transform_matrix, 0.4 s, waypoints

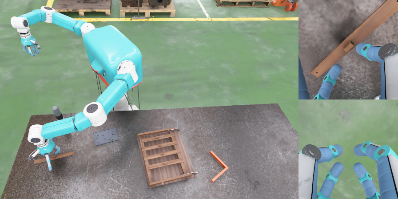R 443 -320 272, 1 -1 -100, 92 -39 1, 26, tips 0 -20 123, 20 0 123, 0 20 123, -20 0 123. L 606 337 55, 0 0 -100, 94 -33 0, 34, tips 0 24 123, 94 0 111, 0 -24 123, -91 0 113. Base. Camera 477 1021 1105, -41 -51 -76, -81 58 4
right matrix: 0.386 0.923 0.005 0.443 0.923 -0.386 -0.006 -0.320 -0.003 0.007 -1.000 0.272; gripper: 0.026; thumb: 0.000 -0.020 0.123; index: 0.020 0.000 0.123; middle: 0.000 0.020 0.123; ring: -0.020 0.000 0.123
left matrix: 0.330 0.944 0.003 0.606 0.944 -0.330 0.000 0.337 0.001 0.003 -1.000 0.055; gripper: 0.034; thumb: 0.000 0.024 0.123; index: 0.094 0.000 0.111; middle: 0.000 -0.024 0.123; ring: -0.091 0.000 0.113
base: 0.000 0.000 0.000

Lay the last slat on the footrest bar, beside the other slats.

right matrix: 0.386 0.923 0.005 0.443 0.923 -0.386 -0.006 -0.320 -0.003 0.007 -1.000 0.271; gripper: 0.027
left matrix: 0.329 0.944 0.002 0.606 0.944 -0.329 0.001 0.338 0.001 0.001 -1.000 0.038; gripper: 0.035; thumb: 0.000 0.023 0.123; index: 0.097 0.000 0.108; ring: -0.096 0.000 0.109
